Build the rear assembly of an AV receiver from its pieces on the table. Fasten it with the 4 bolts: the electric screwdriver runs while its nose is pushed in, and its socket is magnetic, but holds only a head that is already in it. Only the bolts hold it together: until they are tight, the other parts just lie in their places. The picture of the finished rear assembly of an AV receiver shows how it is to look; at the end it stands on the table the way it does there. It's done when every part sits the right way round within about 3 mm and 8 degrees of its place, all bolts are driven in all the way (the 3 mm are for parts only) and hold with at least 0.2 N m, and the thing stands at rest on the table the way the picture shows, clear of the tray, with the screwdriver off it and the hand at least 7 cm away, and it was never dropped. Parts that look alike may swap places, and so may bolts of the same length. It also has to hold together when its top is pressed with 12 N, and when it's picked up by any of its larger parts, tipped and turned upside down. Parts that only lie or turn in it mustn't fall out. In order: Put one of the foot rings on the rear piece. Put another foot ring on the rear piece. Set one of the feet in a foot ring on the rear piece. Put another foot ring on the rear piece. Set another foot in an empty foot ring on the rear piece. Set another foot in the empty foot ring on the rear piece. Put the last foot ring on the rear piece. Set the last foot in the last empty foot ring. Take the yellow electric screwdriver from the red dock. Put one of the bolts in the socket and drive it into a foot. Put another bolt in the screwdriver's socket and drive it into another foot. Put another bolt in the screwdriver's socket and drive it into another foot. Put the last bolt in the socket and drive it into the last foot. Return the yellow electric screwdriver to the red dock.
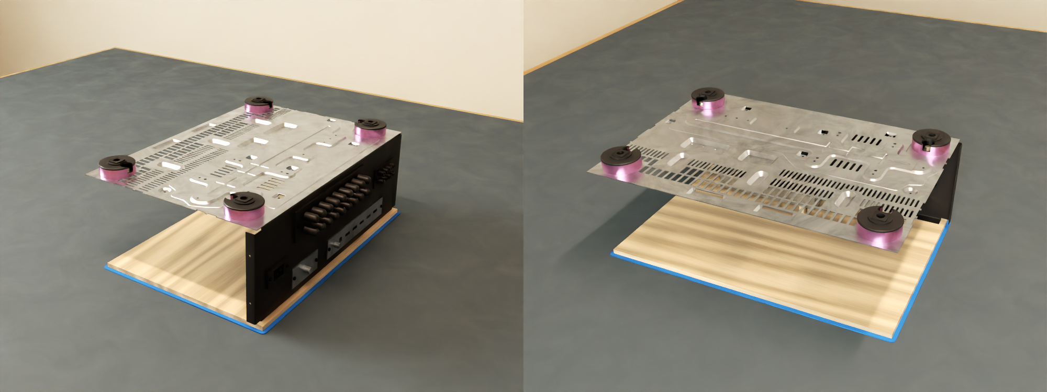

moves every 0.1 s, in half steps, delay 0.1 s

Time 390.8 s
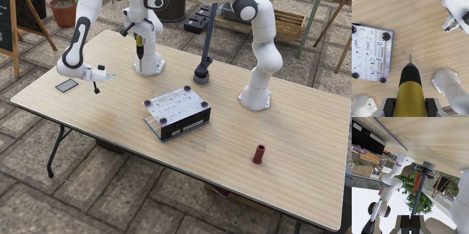C543 R431770609598517510485530594002e425665655 L462708600500600499430501571037e581661609

R583484475549504478500 L468502501
R583482476532502483500 L475504498
R570484479516502491500 L479506498
R552490483 L484508498
R537494485500500500500 L488508499
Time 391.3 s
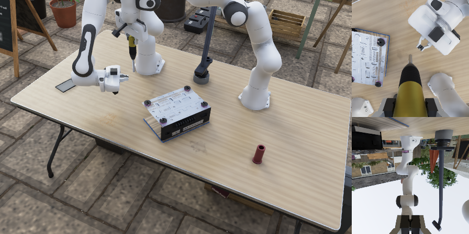C543 R451766603600499509491499600002e429665651 L455710600500600499429501571037e574666609

R526496488 L494506501
R513498494
hold
hold
hold
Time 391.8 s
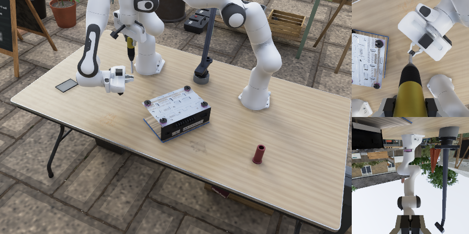C543 R455765601600499509491500600002e431664651 L454711600500600499429500571037e574667609

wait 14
L498504501
L498516505
L499522507
L501518506
L501510502500500500500
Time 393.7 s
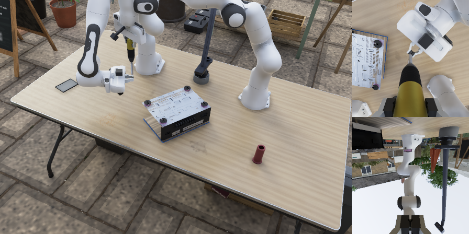C543 R455765601600499509491500600002e431664651 L454715601500600499429501571037e574667609

R500498500 L500508500
L499508498
L500508500
R500500500500500500509 L502508499
L502508499
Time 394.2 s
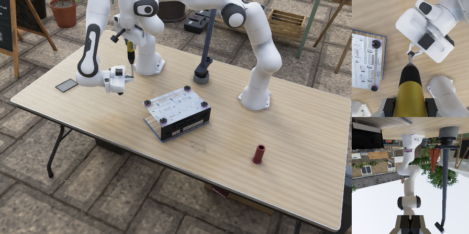C543 R455765601600499509491500600003e431664651 L454717601500600499429500571037e574667609

L503504501
L504500500
L505498502
L504498500
L503500501
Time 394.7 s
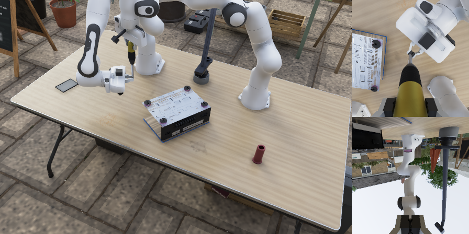C543 R455765601600499509491500600003e431664651 L455718601500600499429500571037e575666609

hold
hold
L501500502
L499500503
hold
L496500500
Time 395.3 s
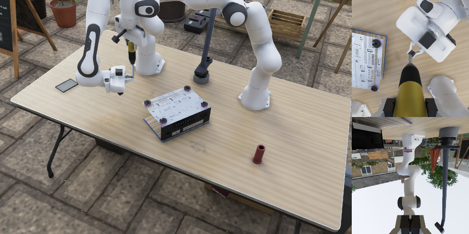C543 R455765601600499509491500600003e431664651 L455718602500600499429501571037e575666610

L497500497
L498500495
hold
L503500497
L504500500
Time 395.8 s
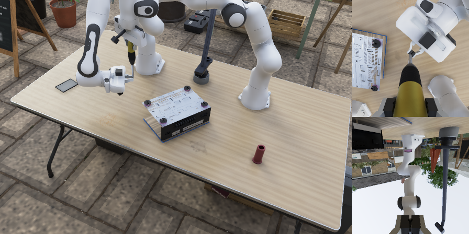C543 R455765601600499509491500600003e431664651 L454718601501600500429500571037e574666609

L504500500
L503502503
L502500504
L498500505
hold
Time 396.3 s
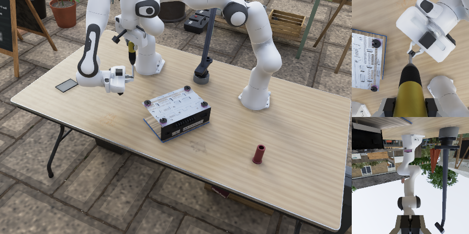C543 R455765601600499509491500600003e431664651 L455718601500600499429500571037e575666609

L496500502
hold
L499502498
L501502497
L499504498
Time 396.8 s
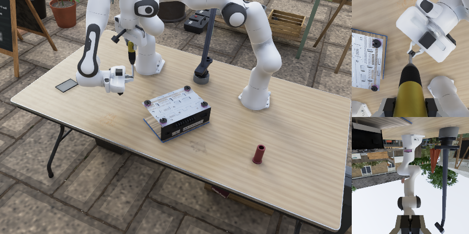C543 R455765601600499509491500600003e431664651 L455718602500600499429501571037e575666609

L500506500
L500508500
L500508500
L500510500
L500510500
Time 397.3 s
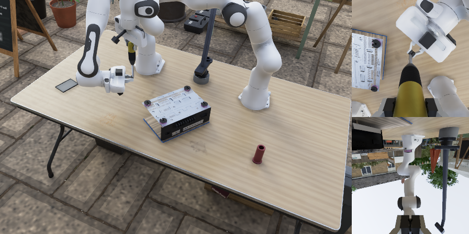C543 R455765601600499509491500600003e431664651 L455718601500600499429501571037e575666609

hold
L500504500
L500502500
L500500500
L501498502
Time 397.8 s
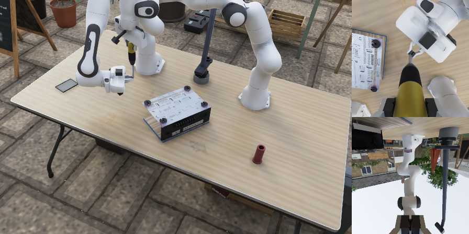C543 R455765601600499509491500600002e431664651 L455719601500600499429501571037e575666609

L501498502
hold
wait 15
R500500500500500500540
R500500500500500500540
R500500500500500500540 L500498500
